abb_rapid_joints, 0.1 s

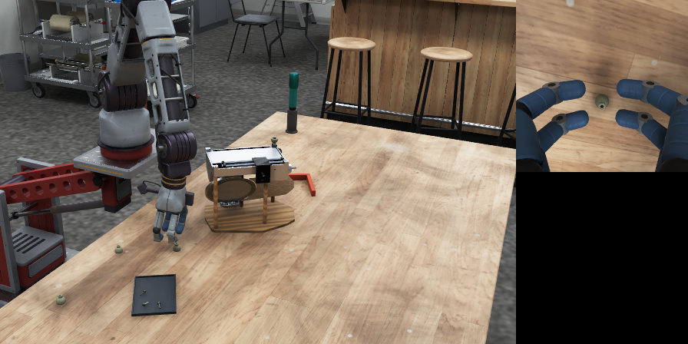R joints 40 37 119 -11 28 -135, 636 -312 36, -10 -3 -99, -26 97 0, 30, tips 18 -23 131, 18 22 131, -18 22 131, -18 -23 131. Torso joints 380. Base. Camera 1390 -1491 825, -36 84 -40, 91 41 2
MoveAbsJ [39.6,37.3,118.6,-10.8,27.9,-134.7], vmax, fine, tool0;
g_MoveTo 29.7;
Set_thumb [18.4,-23.3,130.9];
Set_index [18.4,22.4,130.7];
Set_middle [-18.4,22.3,130.8];
Set_ring [-18.4,-22.8,130.5];
Set_torso [380.0];
Set_base [0.0,0.0,0.0];

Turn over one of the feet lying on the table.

MoveAbsJ [39.6,38.3,118.6,-11.1,27.0,-134.3], vmax, fine, tool0;
g_MoveTo 18.6;
Set_thumb [18.4,-17.3,127.9];
Set_index [18.4,13.4,126.7];
Set_middle [-18.4,13.3,126.8];
Set_ring [-18.4,-13.8,126.5];
Set_base [0.0,0.2,0.0];
